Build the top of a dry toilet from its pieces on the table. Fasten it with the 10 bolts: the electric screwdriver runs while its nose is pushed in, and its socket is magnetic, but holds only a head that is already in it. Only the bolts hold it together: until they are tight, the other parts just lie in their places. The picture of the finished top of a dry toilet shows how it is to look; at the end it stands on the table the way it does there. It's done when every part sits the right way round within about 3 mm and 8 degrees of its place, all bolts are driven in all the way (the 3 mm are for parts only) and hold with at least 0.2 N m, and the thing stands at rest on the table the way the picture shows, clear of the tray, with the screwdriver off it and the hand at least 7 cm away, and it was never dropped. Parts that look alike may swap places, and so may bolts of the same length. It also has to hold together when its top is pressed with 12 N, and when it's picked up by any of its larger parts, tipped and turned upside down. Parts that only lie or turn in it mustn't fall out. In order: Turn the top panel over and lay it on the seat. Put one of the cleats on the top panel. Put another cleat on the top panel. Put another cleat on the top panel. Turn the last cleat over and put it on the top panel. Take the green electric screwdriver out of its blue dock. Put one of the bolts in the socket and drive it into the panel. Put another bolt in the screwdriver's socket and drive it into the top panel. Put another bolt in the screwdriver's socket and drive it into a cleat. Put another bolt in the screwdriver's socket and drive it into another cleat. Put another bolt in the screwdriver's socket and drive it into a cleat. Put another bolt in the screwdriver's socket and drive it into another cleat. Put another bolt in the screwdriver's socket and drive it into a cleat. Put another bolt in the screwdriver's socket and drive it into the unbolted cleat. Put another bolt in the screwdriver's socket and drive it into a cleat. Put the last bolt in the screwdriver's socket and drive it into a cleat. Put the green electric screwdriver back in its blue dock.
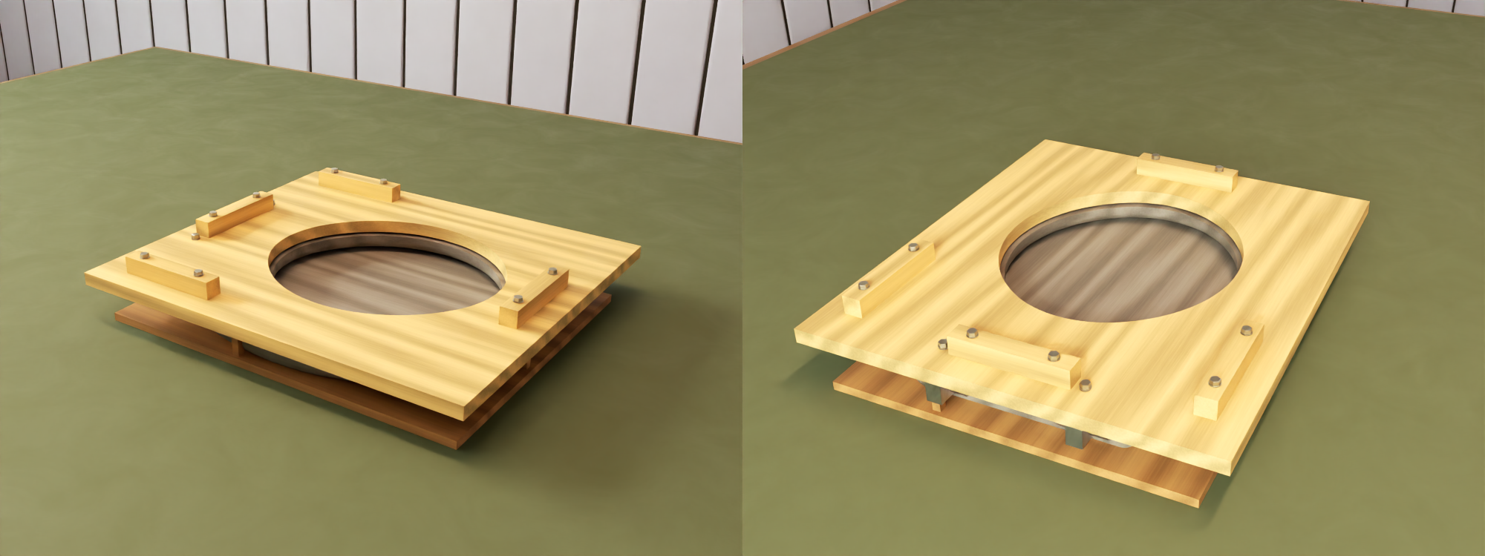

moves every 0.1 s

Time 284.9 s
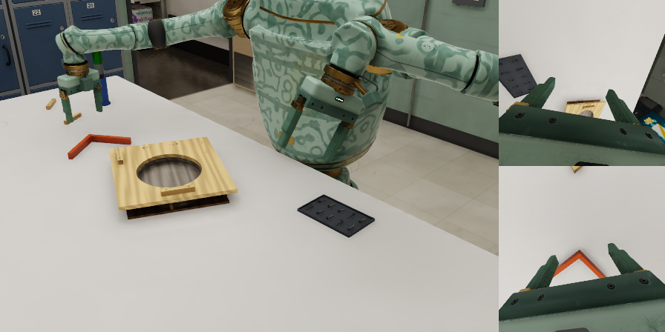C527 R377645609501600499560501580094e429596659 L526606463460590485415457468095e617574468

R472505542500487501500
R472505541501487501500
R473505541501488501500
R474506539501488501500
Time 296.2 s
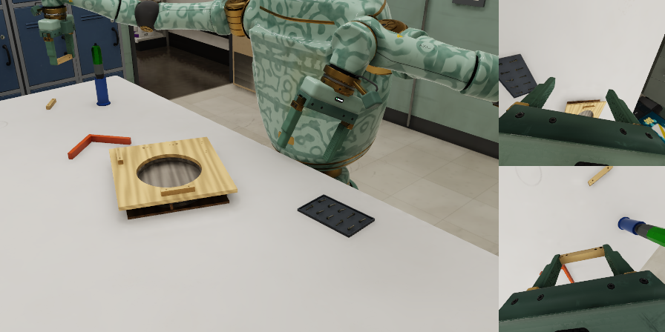C527 R356612641500600500530500595077e423581653 L525606463460590485415457468095e617574468

B499482500
B499473500
B499464500
B498457500
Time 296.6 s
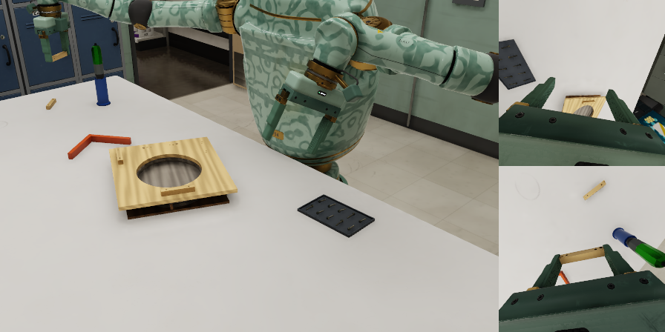C527 R350612649500600500531500595077e417581662 L519606471460590485415457468095e610574477

B498451500
B498446500
B498442500
B498441500
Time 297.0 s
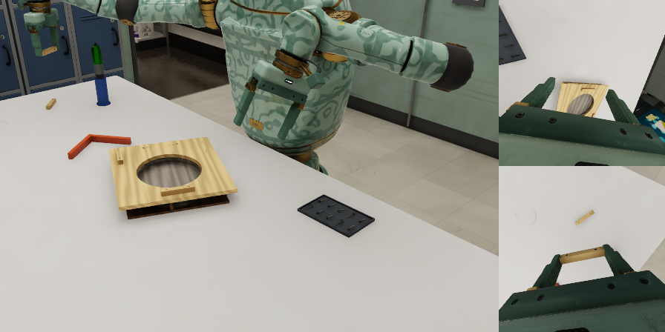C527 R334613668500600499531500595077e403581679 L503606491460590485415457468095e597574494

B498441500
B498443500
B498447500
B498452499
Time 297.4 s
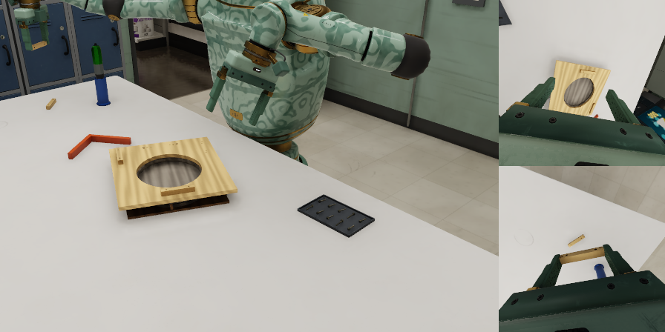C527 R320613686500600499531501595077e389581697 L489606509460590485415457468095e582574512

B498458499
B499465500
B499474500
B499483500
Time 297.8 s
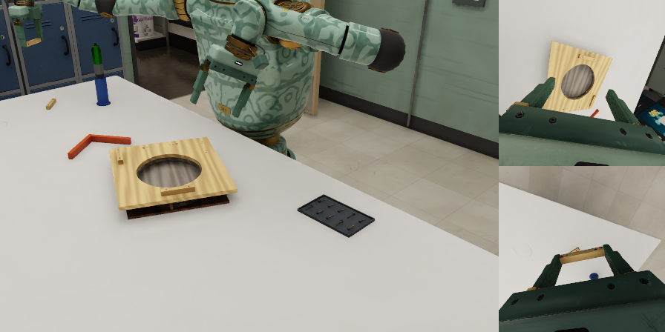C527 R311613697500600499531501595077e379581709 L480606519460590485415457468095e573574523

hold
hold
hold
hold
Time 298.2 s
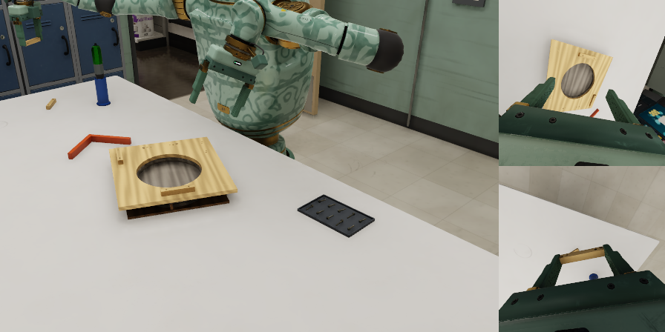C527 R311613697500600500531500595077e378581710 L480606520460590485415457468095e572574525

hold
hold
hold
hold
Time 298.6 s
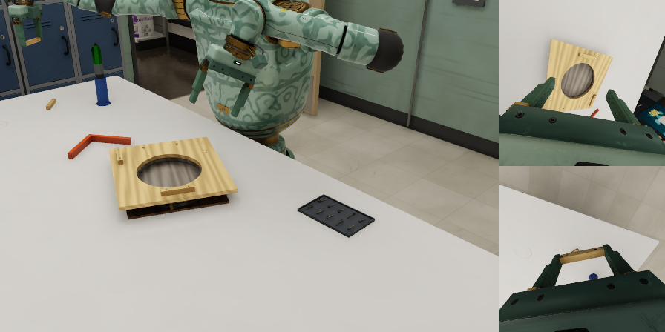C527 R311613697500600499531501595077e378581710 L480606520460590485415457468095e572574525

hold
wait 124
R502499498500501500500 L499499502501500500500
R506498494499502501500 L496499504503499500500
R512497487498504502500 L490499508506498501500
